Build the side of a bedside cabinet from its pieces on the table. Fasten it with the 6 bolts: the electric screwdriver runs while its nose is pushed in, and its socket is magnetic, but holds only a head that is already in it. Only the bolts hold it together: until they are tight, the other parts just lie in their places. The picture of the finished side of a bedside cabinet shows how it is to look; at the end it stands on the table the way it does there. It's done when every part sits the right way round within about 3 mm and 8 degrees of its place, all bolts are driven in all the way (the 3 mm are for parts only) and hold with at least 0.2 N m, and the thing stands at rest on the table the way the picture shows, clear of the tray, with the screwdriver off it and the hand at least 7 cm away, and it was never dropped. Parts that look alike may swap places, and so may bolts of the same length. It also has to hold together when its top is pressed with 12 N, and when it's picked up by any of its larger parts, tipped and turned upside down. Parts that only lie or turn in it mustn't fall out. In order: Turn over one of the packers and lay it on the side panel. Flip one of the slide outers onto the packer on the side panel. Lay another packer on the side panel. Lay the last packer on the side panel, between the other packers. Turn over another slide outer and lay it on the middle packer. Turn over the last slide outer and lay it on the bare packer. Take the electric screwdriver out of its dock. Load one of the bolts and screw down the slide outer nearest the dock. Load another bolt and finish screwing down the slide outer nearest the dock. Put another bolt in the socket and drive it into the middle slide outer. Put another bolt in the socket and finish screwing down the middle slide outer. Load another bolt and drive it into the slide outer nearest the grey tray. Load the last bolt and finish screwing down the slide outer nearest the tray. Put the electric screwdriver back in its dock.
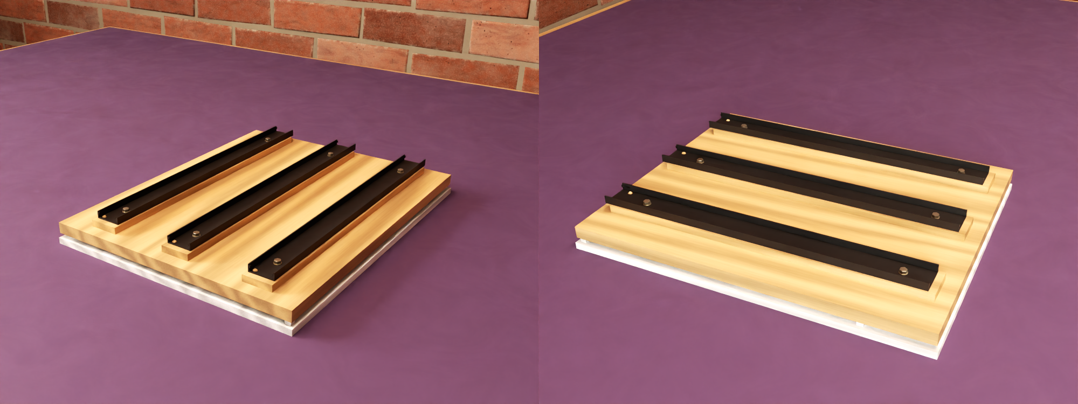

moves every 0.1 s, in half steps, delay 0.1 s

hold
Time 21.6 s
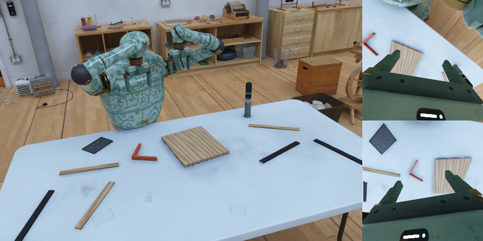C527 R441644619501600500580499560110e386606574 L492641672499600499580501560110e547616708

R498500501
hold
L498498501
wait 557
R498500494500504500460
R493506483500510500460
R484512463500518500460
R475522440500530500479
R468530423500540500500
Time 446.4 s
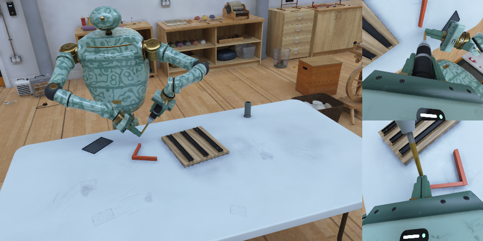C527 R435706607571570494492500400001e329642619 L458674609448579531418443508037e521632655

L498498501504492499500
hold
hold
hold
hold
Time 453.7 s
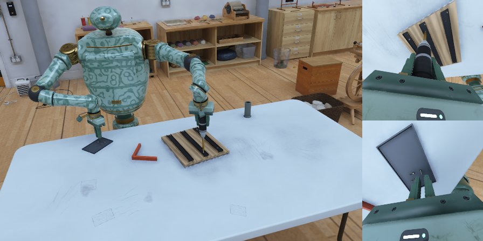C527 R373717628500600501428499569010e302647628 L519678579507596526403501524037e509618636

hold
L498500501
L498502501
L498504501
L498504501
L498504501
L498506501
hold
L499504498
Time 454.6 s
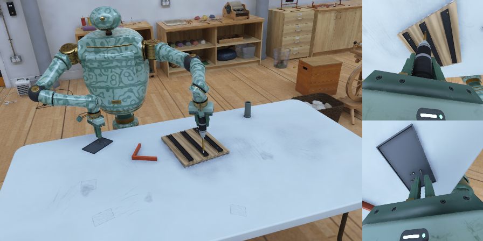C527 R373717628500600501428499569010e302647628 L518679579508596526403501524037e509618636

L499498498500500500500
L498500501
L501504502
L501506502
L501508502
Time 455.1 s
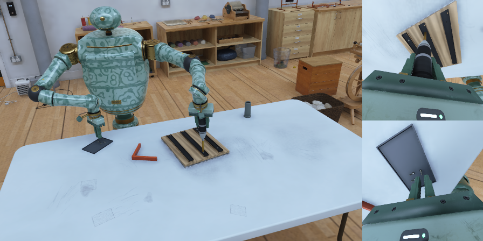C527 R373717628500600501428499569010e302647628 L518680579507596526403501524037e509619636

L500506503
hold
L500504500
L500506500
hold
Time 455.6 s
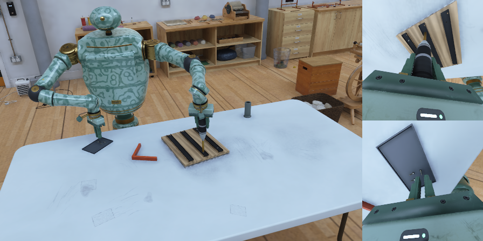C527 R373717628500600501428499569010e302647628 L518681579507596525403501524037e509620636

hold
hold
Le499484498
hold
L500504500
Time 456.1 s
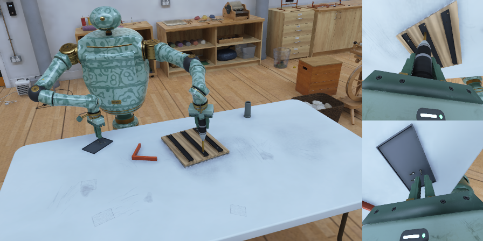C527 R373717628500600501428499569010e302646628 L518681579507596526403501524037e509618636

L500508500
hold
hold
hold
L501506502
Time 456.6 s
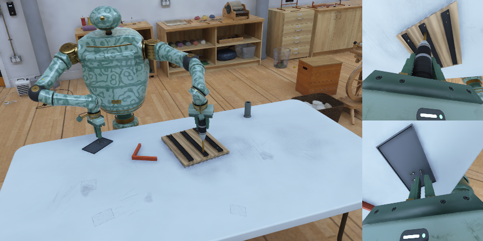C527 R373717628500600501428499569010e302646629 L518682579508596526403501524037e508618635

hold
L501506502
hold
L500508500
hold
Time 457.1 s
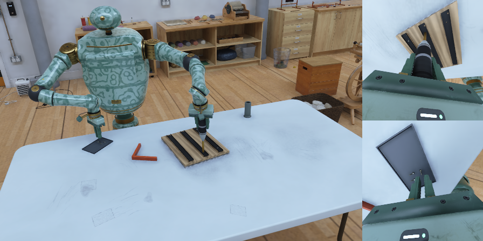C527 R373717628500600501428499569010e302646629 L518682579507596526403501524037e508618636

hold
hold
hold
L501506502
hold
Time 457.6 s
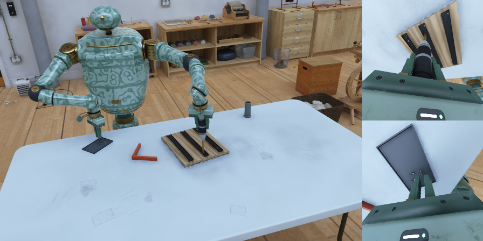C527 R373717628500600501428499569010e302646629 L518682579508596526403501524037e508618635

hold
hold
hold
L501506502
hold
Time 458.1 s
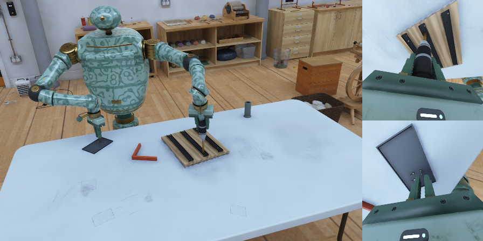C527 R373717628500600501428499569010e302646629 L518682579507596526403501524037e508618635

L500506500
L500506500
hold
L501506502
hold
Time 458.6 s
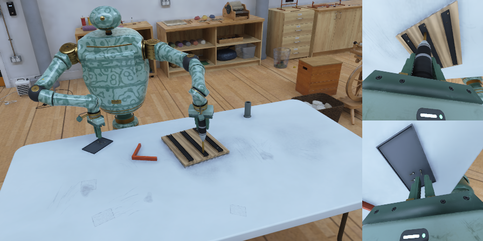C527 R373717628500600501428499569010e302646629 L518682579508596526403501524037e508618635

hold
hold
L500506500
hold
hold
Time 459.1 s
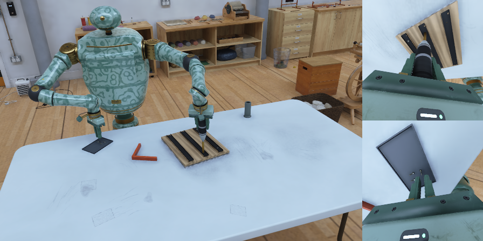C527 R373717628500600501428499569010e302646629 L518683579507596526403501524037e508618635

L501506502
hold
hold
L500508500
hold
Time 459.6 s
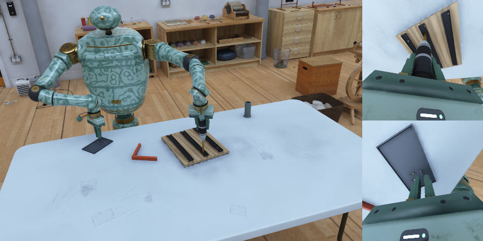C527 R373717628500600501428499569010e302646629 L518683579507596526403501524037e508618636

hold
hold
hold
hold
hold
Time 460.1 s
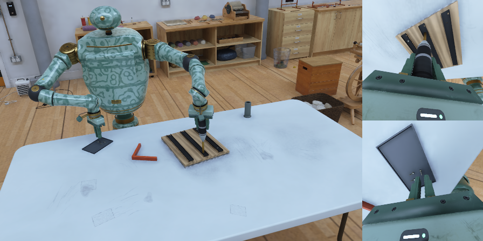C527 R373717628500600501428499569010e302646629 L518683579508596526403501524037e508618635

hold
hold
hold
hold
hold
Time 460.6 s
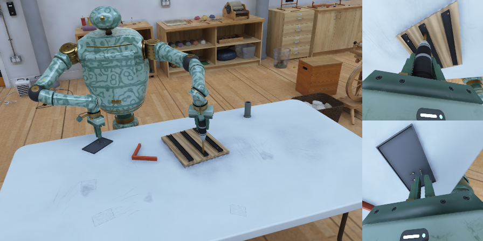C527 R373717628500600501428499569010e302646629 L518683579508596526403501524037e508618635

hold
hold
hold
hold
hold
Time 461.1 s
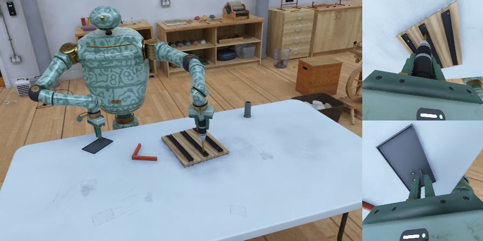C527 R373717628500600501428499569010e302646629 L518683579508596526403501524037e508618635

hold
hold
hold
hold
hold
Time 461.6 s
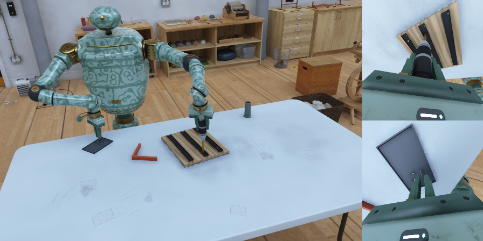C527 R373717628500600501428499569010e302646629 L518683579508596526403501524037e508618635

hold
hold
hold
hold
hold
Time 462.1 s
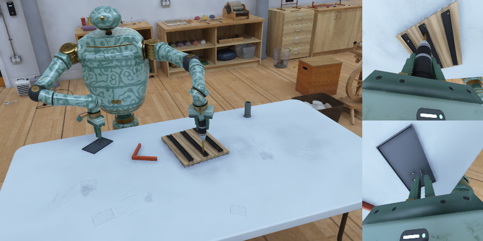C527 R373717628500600501428499569010e302646629 L518683579508596526403501524037e508618635

R502506499
R502514499500502500500
R502522499500504500500
R502528499500504500500
R503524498
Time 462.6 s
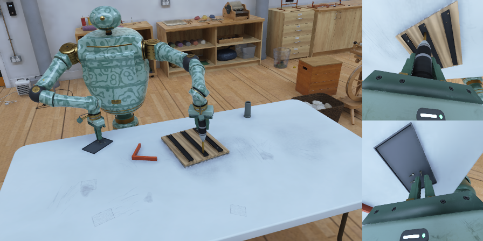C527 R373719628500600502429499570010e303648629 L518683579508596526403501524037e508618635

R502518499
R500510500
hold
hold
R500500500500500500489
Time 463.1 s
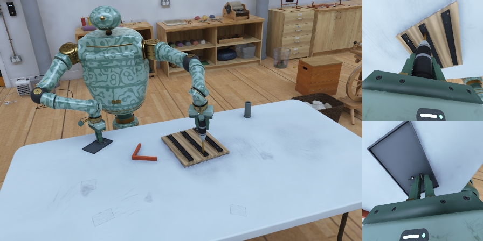C527 R373724627500600501429499571010e304650630 L518683579508596526403501524037e508618635

hold
hold
hold
hold
hold
